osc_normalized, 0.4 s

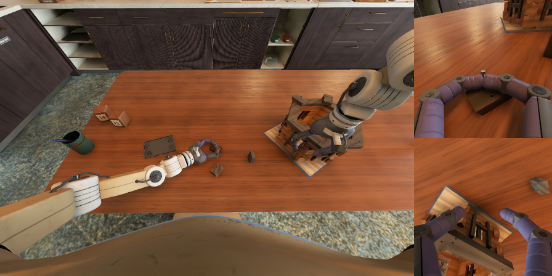R 329 -340 172, 0 1 -100, 38 92 0, 48, tips 0 -33 146, 0 32 147. L 445 -47 25, 57 -79 -22, -81 -59 0, 0, tips 0 7 129, 0 -6 130. Base. Head 0 55. Camera 94 -1 581, 57 0 -82, 0 -100 0

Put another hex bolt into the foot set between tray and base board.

[0.000, 0.000, 0.000, 0.000, 0.000, 0.000, 0.23, 0.000, 0.000, 0.000, 0.000, 0.000, 0.000, -0.002, -0.002, -0.001, -0.025, -0.017, 0.010, 0.91, 0.000, 0.062, 0.020, 0.000, -0.075, 0.022, 0.000, 0.000, 0.000, 0.000, 0.000]
